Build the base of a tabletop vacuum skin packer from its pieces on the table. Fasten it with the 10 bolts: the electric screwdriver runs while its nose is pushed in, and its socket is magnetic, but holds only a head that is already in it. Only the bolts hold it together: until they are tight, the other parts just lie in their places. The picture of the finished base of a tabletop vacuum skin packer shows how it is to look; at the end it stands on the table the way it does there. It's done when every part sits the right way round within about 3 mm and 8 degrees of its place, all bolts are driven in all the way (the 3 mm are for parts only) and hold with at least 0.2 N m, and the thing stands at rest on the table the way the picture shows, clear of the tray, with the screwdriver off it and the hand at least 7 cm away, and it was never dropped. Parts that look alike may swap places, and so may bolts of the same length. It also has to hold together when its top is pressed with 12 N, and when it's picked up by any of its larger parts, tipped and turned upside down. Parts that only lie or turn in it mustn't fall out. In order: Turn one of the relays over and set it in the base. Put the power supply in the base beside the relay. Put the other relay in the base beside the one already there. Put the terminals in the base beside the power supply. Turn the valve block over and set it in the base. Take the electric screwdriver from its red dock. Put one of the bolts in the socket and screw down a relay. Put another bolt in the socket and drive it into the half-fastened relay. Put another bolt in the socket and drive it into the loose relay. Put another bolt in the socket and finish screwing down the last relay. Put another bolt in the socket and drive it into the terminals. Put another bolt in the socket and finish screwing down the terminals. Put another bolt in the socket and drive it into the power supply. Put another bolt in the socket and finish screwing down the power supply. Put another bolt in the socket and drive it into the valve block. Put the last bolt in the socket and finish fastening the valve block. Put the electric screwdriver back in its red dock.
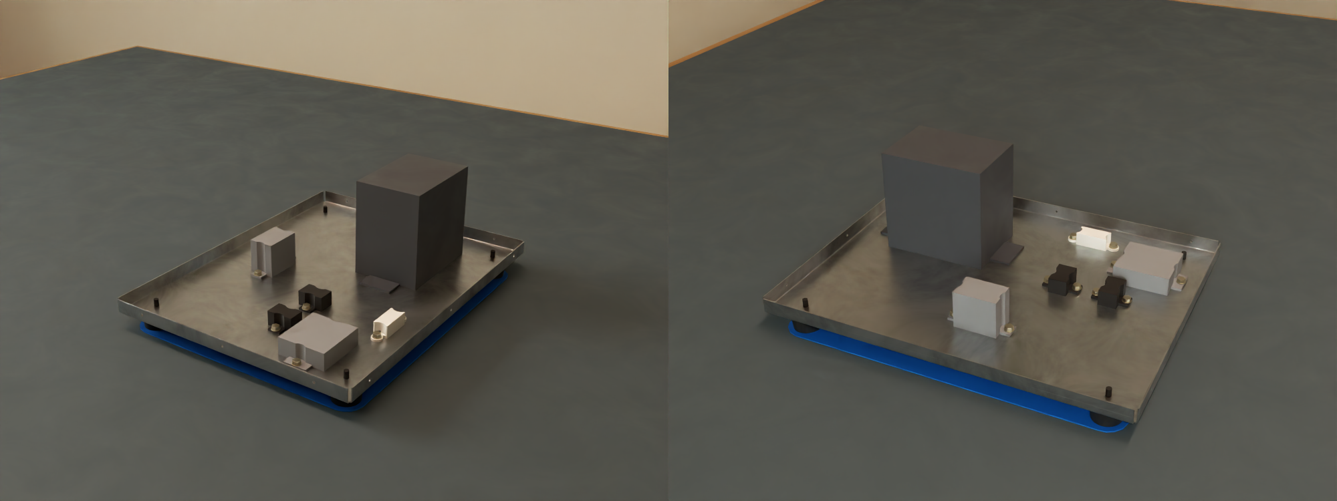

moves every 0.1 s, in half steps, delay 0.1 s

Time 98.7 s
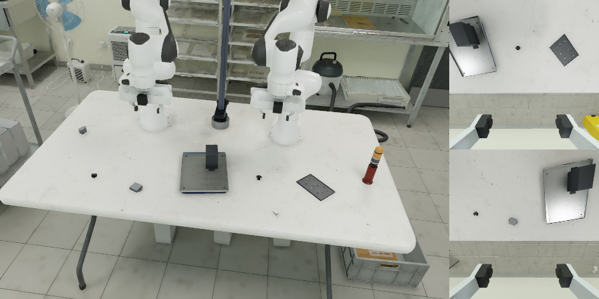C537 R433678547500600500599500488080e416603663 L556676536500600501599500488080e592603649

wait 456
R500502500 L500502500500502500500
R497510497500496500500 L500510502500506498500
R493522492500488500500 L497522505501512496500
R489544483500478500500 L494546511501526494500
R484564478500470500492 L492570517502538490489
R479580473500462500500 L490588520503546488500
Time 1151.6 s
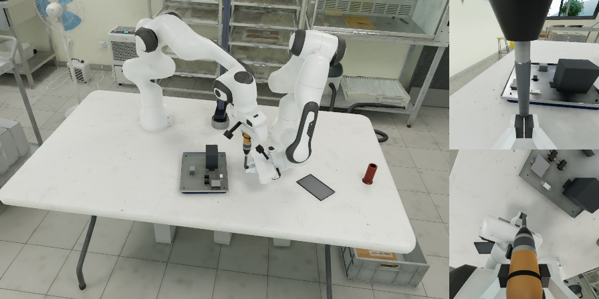C537 R533705545513598511440499580035e438623615 L533747545404522485485500599001e597622587

hold
hold
R500496500
hold
R500494500
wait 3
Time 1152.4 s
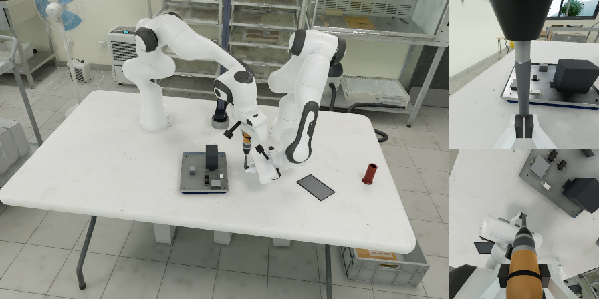C537 R533705545513598511440499580035e438623615 L533746545404522485485500599001e597622588

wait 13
R500498500
hold
hold
hold
hold
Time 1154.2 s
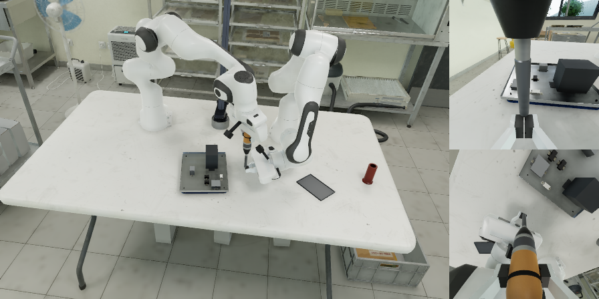C537 R533705545513598511440499580035e438623615 L533747545404522485485500599001e597622588

R500498500500500500500
hold
hold
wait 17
Re495502495
hold
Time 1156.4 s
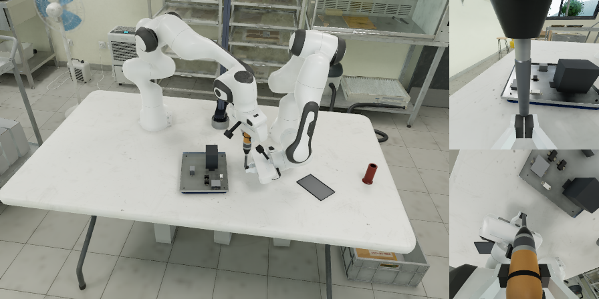C537 R533705545513598511440499580035e438623614 L533747545404522485485500599001e597622587

hold
hold
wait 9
R498498498
hold
R500500498
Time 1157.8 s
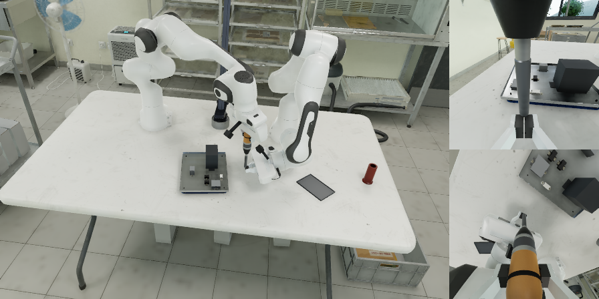C537 R533705545514598511440499580035e438623614 L533747545404522485485500599001e597622587

hold
R500502500
hold
hold
R500500500498490500500
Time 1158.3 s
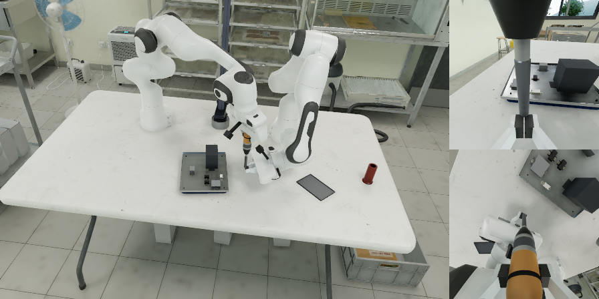C537 R533705545513598512440499580035e438623614 L533747545404522485485500599001e597622587

R500500500498474500500
R500500500500464500500
R500500500500462500500
R500500500500464500500
R502500500498464500500
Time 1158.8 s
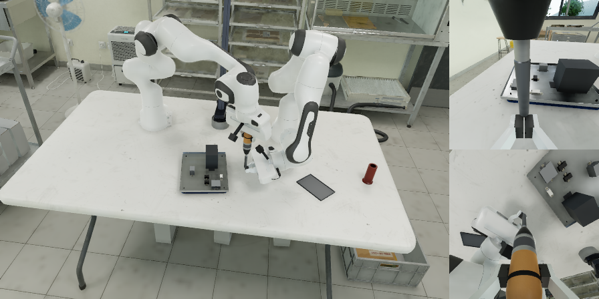C537 R533705545509598515419499558035e438625611 L533747545404522485485500599002e597622587

R500500500498464500500
R500500500500462500500
R500500500500462500500
R500500500500464500500
R500500500500464500500
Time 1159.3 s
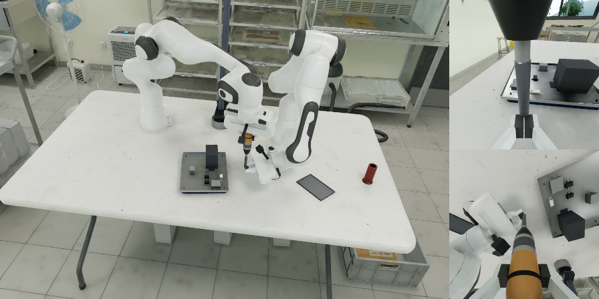C537 R533705545503598517403499526035e439628609 L533747545404522485485500599002e597622587

R500500500500462500500
R500500500498462500500
R500500500500464500500
R500502500500464500500
R502498502500464500500 L500500500
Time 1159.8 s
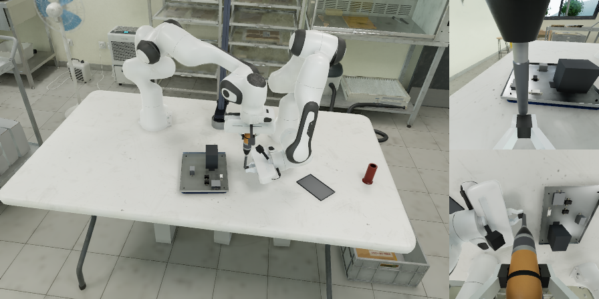C537 R533705545497598517400498490035e440631607 L533747545404522485485500599000e597622587

R502498502500474498500
R500498498500510500500
hold
hold
hold
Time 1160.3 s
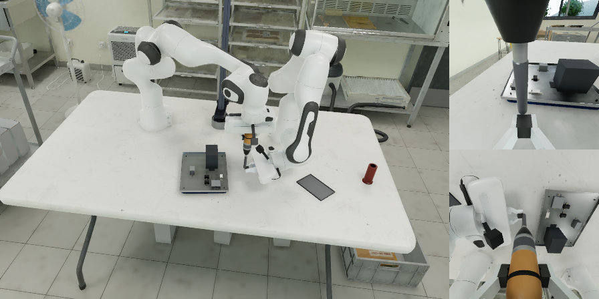C537 R533705545496599517401498488035e440631607 L533747545404522485485500599000e597622587

hold
hold
hold
R500498500
R500498500500500498500
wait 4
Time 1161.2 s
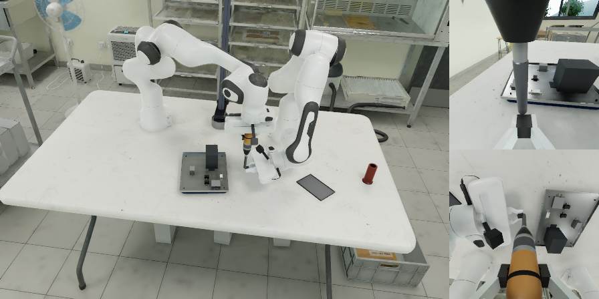C537 R533705545496599517401498488035e440631607 L533747545404522485485500599000e597622587

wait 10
R500494500
R500488500
R500478500
R500468500
R500458500
R500460500
